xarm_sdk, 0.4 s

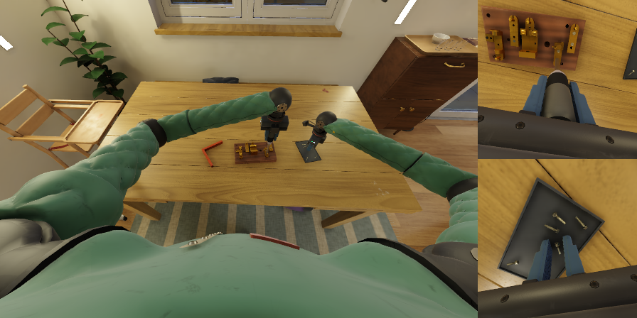R 706 -386 16, -1 0 -100, 85 -53 -1, 18. L 631 -128 180, 0 -1 -100, 0 -100 1, 31. Camera 133 -2 762, 54 3 -84, 4 -100 0
right.set_servo_cartesian([706.0, -385.7, 15.7, -179.6, 0.0, 58.1])
right.set_gripper_position(140)
left.set_servo_cartesian([631.0, -128.1, 179.7, 179.3, -0.1, 0.0])
left.set_gripper_position(238)

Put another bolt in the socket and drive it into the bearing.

right.set_servo_cartesian([703.0, -389.8, 15.3, -179.7, 0.0, 58.0])
right.set_gripper_position(85)
left.set_servo_cartesian([630.6, -128.1, 175.7, 179.5, 0.0, 0.1])
left.set_gripper_position(163)
